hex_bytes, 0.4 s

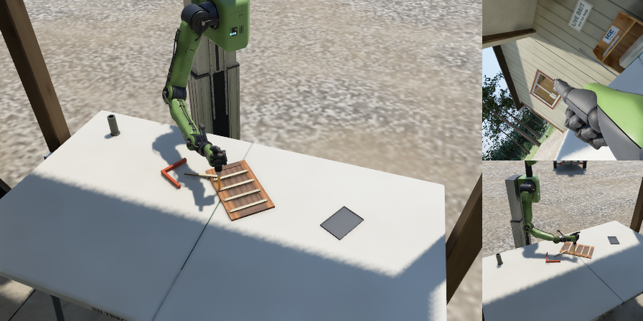R -36 989 1186, 96 -11 -25, -26 -12 -96, 0, tips 65 95 80, 23 35 61, 5 31 58, -11 29 55. Base. Camera 1197, -1 65 76, 100 1 0

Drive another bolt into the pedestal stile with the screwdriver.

800800800800800800FFF800800800800800800800800800800800800800800800
